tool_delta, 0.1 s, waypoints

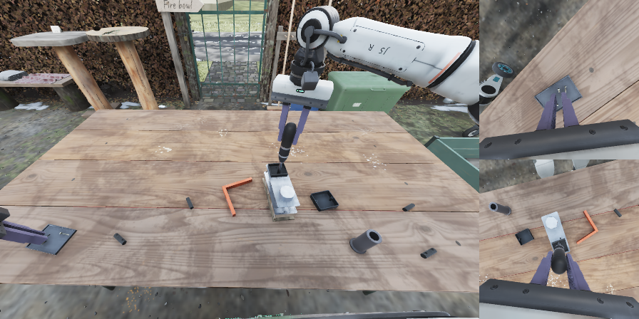R 146 307 387, 0 100 0, -93 0 37, 33. L -636 542 179, 8 99 11, -81 0 58, 14. Base. Head -3 46. Camera 579, 0 72 69, 100 0 0

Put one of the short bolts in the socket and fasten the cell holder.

R500500506500500500490 L500500500500500501500 E501500
